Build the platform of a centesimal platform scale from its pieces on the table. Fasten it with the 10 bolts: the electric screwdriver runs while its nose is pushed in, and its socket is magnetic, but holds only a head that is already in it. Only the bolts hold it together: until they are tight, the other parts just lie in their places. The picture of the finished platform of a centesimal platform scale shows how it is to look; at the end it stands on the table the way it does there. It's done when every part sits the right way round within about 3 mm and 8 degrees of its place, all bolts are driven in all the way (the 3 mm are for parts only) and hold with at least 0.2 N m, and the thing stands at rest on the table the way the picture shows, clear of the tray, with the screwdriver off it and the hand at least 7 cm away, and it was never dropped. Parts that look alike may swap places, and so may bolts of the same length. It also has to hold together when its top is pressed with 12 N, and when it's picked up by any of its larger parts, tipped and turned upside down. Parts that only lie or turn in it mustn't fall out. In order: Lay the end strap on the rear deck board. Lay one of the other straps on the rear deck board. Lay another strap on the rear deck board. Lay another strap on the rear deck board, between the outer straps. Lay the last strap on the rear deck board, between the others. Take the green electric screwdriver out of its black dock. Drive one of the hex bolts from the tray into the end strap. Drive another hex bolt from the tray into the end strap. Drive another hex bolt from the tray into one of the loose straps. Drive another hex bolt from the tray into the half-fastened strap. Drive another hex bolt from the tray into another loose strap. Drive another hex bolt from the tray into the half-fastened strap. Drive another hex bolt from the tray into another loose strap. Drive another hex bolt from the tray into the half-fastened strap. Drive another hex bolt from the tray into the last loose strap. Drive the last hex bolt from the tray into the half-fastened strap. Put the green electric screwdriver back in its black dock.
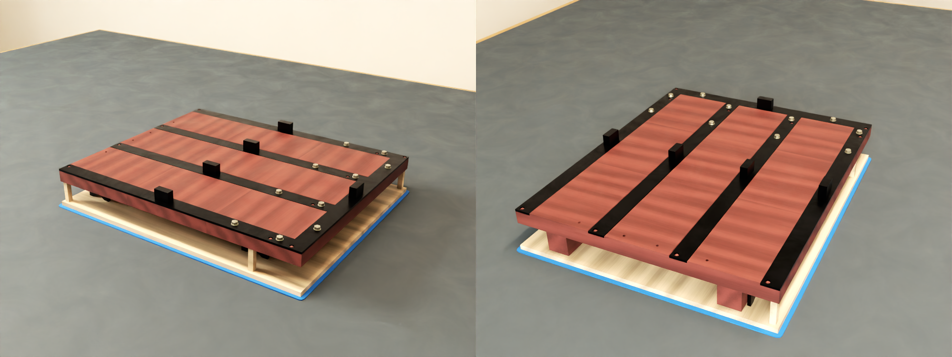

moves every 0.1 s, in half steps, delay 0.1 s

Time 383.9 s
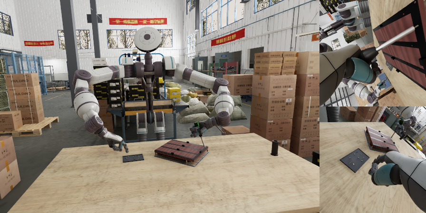C511 R423635547500600500592500540000t544595617i540637650m508550580e356518613 L548615582418525448550485415000t547424628i530451582m508451581e628544684

L498502501
L502500499501500504500
L512490497503500512500
L523486494505500519500
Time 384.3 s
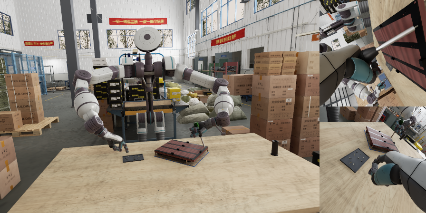C511 R423635547500600500592500540000t544595617i540637650m508550580e356518613 L548615582418525448550485414000t547424628i530451582m507451581e628545684

L528486495504500522500
L528486495504500522500
L528486495504500522500
L528490495506500521500
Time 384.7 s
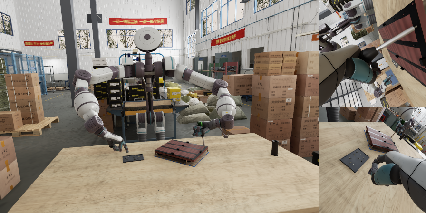C511 R424635547500600500592500540000t544595617i540637650m508550580e356518613 L553612581415514449551495414000t547424628i530451582m508451581e626548683

L530492494503500520500
L526494495503500518500
hold
hold
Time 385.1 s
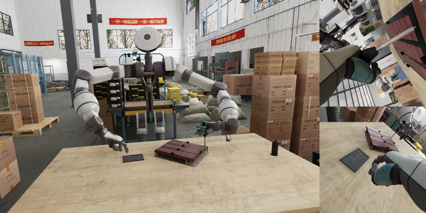C511 R423634547500600500592500540000t544595617i540637650m508550580e356518613 L559609580414502449551505414000t547424628i530451582m508451581e623553681

hold
hold
R500500500 L502498499
L502500499
L500504500
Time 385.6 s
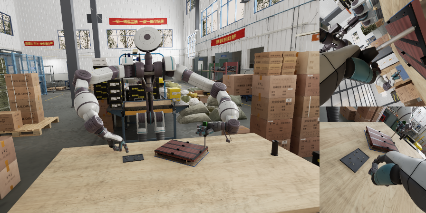C511 R423634547500600500592500540000t544595617i540637650m508550580e356518613 L559609580414501449551506414000t547424628i530451582m508451581e622553681

L500510500
L500514500
hold
hold
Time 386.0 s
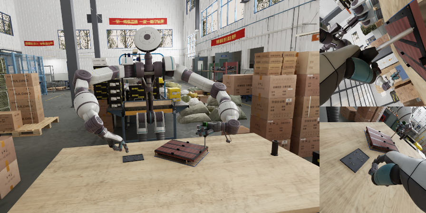C511 R423634547500600500592500540000t544595617i540637650m508550580e356518613 L559611580414502449551506414000t547424628i530451582m507451581e622554680

L502506501
L502508501i501491489
hold
L501508502
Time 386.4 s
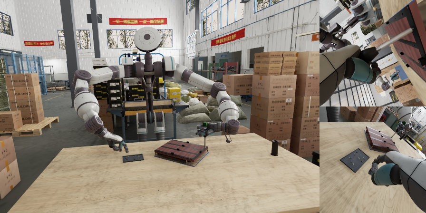C511 R423635547500600500592500540000t544595617i540637650m508550580e356518613 L559611580414502449551506414000t547424628i529451582m507451581e622554680

L501508502
hold
L502510501499500502500
hold
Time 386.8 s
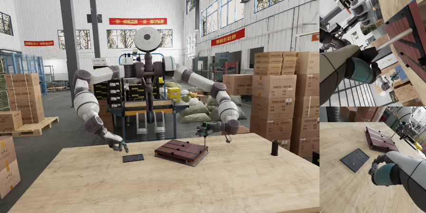C511 R423635547500600500592500540000t544595617i540637650m508550580e356518613 L559611580414503449551506414000t547424628i529451582m507451581e622554680

hold
hold
hold
hold
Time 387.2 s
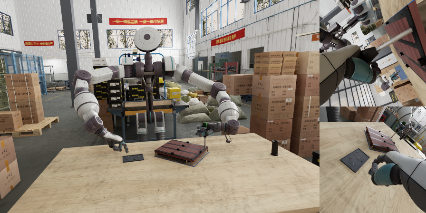C511 R423635547500600500592500540000t544595617i540637650m508550580e356518613 L559611580414503449551506414000t547424628i529451582m507451581e622554680

L503510503
hold
hold
hold
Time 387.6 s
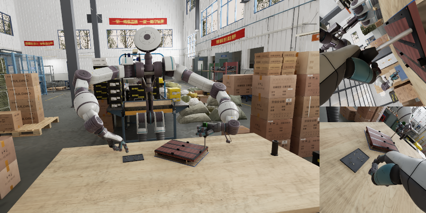C511 R423634547500600500592500540000t544595617i540637650m508550580e356518613 L559611580414503449551506414000t547424628i529451582m507451581e622554680

hold
hold
Lm501491493
L501510502
